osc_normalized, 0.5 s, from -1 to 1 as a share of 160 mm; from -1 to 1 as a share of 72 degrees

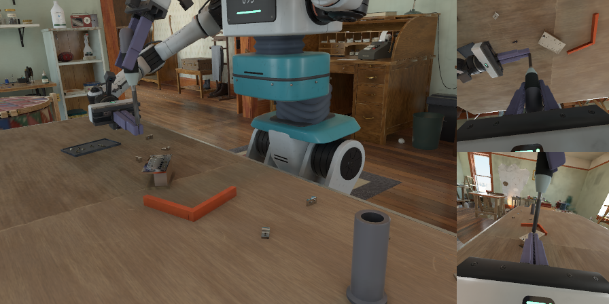R 480 -41 102, 0 99 -17, 100 0 0, 2. L 493 -30 262, 50 0 -87, 0 100 0, 34. Base. Camera 829 835 323, -55 -78 -30, -81 59 -5

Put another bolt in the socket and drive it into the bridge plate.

[0.001, -0.006, 0.002, 0.000, 0.000, 0.000, 0.80, 0.000, 0.000, 0.000, 0.000, 0.000, 0.000, 0.99, 0.000, 0.000, 0.000]
